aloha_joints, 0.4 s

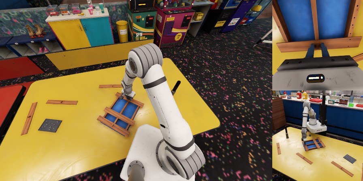R joints -53 46 109 -1 25 58, 360 401 43, 0 -1 -100, 8 100 -1, 23. Torso joints 525. Base. Head 22 55. Camera -10 177 785, 53 22 -82, 38 -92 0
[-0.931, 0.799, 1.910, -0.018, 0.440, 1.021, 0.21, 0.525, 0.000, 0.000, 0.000, 0.391, 0.959]

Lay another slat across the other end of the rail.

[-0.931, 0.772, 1.917, -0.019, 0.461, 1.021, 0.22, 0.525, 0.000, 0.000, 0.000, 0.390, 0.958]
